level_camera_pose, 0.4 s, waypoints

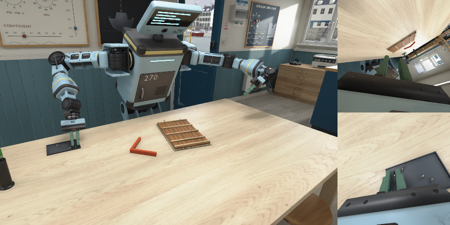R -448 542 907, 24 77 -60, -93 0 -38, 13. L 516 361 1300, -76 56 -32, -11 -60 -79, 28. Base. Camera 1321, 1 37 93, 100 -3 0
R388636477524577440407500462013 L629590575424556468489440421028 B500500500

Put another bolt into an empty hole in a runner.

R388636477524577440407500462000
